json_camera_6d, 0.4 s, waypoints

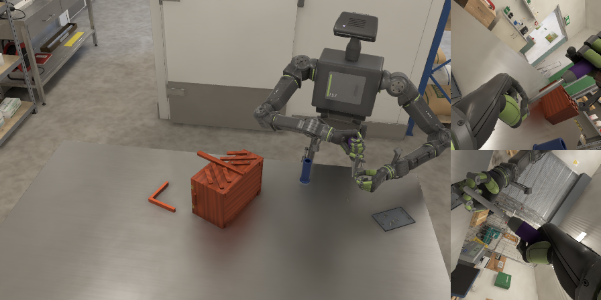R 516 24 1702, 40 67 -63, 92 -29 27, 0, tips 36 63 103, 20 36 70, 5 35 70, -9 31 65, -21 38 54. L 523 112 1851, -98 -7 20, 20 -63 75, 0, tips 14 -42 106, 19 -50 107, 7 -45 63, -10 -43 56, -22 -42 51. Base. Camera 2090, 1 -80 -60
{"right": {"position": [0.516, 0.024, 1.702], "rotation": [-0.002, 0.682, 0.731, 0.917, -0.290, 0.274], "gripper": 0.000, "thumb": [0.036, 0.063, 0.103], "index": [0.020, 0.036, 0.070], "middle": [0.005, 0.035, 0.070], "ring": [-0.009, 0.031, 0.065], "little": [-0.021, 0.038, 0.054]}, "left": {"position": [0.523, 0.112, 1.851], "rotation": [-0.070, -0.775, -0.628, 0.200, -0.627, 0.753], "gripper": 0.000, "thumb": [0.014, -0.042, 0.106], "index": [0.019, -0.050, 0.107], "middle": [0.007, -0.045, 0.063], "ring": [-0.010, -0.043, 0.056], "little": [-0.022, -0.042, 0.051]}, "base": [0.000, 0.000, 0.000]}

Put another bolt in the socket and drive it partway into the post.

{"right": {"position": [0.515, 0.022, 1.701], "rotation": [0.003, 0.683, 0.730, 0.918, -0.292, 0.269], "gripper": 0.000, "thumb": [0.034, 0.065, 0.102], "index": [0.022, 0.045, 0.058], "middle": [0.005, 0.043, 0.058], "ring": [-0.011, 0.043, 0.052], "little": [-0.020, 0.038, 0.055]}, "left": {"position": [0.523, 0.114, 1.853], "rotation": [-0.071, -0.775, -0.627, 0.200, -0.627, 0.753], "gripper": 0.000, "thumb": [0.020, -0.055, 0.098], "index": [0.022, -0.040, 0.100], "middle": [0.007, -0.045, 0.064], "ring": [-0.011, -0.043, 0.056], "little": [-0.021, -0.041, 0.052]}, "base": [0.000, 0.000, 0.000]}
